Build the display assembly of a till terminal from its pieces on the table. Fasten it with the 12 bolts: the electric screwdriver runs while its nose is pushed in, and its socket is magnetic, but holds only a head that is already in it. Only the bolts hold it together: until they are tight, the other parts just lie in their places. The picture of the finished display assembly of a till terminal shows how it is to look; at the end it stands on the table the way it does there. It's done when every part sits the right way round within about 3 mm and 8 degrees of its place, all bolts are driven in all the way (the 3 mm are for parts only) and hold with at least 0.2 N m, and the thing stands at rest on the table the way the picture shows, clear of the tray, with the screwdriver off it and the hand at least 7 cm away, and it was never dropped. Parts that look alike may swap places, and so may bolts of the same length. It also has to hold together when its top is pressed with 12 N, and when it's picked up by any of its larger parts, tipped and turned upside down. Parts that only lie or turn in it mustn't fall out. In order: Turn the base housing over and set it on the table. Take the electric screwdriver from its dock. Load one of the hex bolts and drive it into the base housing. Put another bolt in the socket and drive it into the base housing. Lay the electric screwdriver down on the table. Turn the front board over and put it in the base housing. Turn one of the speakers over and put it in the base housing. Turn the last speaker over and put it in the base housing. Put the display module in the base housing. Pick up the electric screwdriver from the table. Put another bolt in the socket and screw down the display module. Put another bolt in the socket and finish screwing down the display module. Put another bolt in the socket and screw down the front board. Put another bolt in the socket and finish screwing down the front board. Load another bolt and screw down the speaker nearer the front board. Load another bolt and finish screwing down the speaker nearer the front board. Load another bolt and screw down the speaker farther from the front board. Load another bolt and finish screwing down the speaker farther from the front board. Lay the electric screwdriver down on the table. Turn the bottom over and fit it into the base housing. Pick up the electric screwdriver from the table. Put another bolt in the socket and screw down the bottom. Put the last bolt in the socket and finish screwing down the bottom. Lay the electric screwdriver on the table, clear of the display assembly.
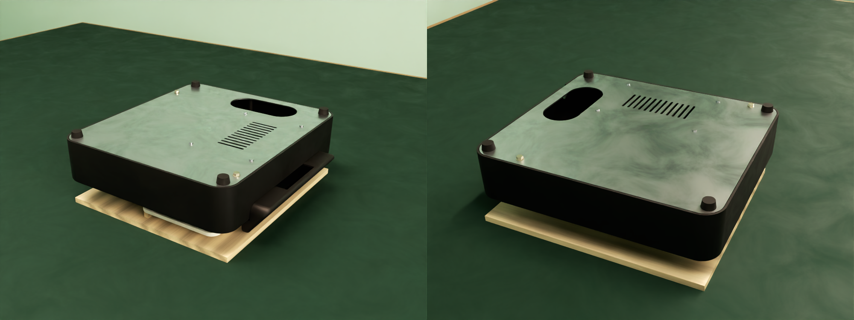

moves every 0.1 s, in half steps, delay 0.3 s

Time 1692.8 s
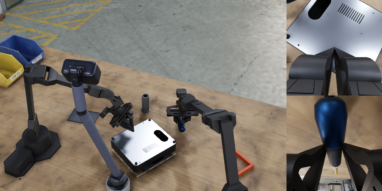C540 R540814574490596528400491498029 L482802546544587477463494407000

R418342498484570581500
R418334496480570582500
R416332493473568584500
R416330491469566585500
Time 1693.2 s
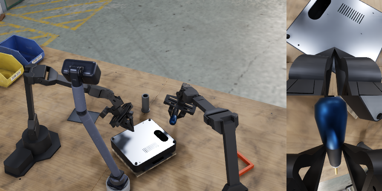C540 R530802573471592525413464532029 L482802546544587477463494407000

R415330489465560587500
R415330487461556588500
R415332483457552588500
R418336478451548587500
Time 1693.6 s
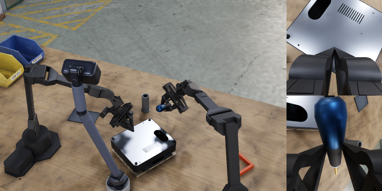C540 R517785571444579526456445571029 L482802546544587477463494407000

R426344474453542582500
R436356475456536576500
R450384481463530563500
R465414484471524549500
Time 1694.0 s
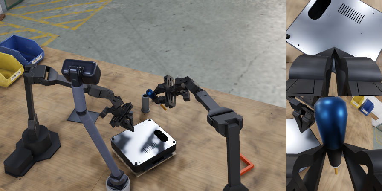C540 R505768570422556528506462592029 L482802546544587477463494407000

R479460490483516532500
R488496497
R494506497
R496504500
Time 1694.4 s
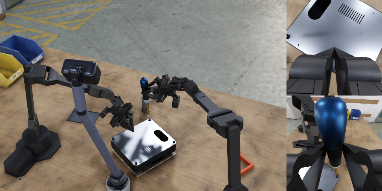C540 R495757568412535531532495595029 L482802546544587477463494407000

R496498500
hold
hold
hold
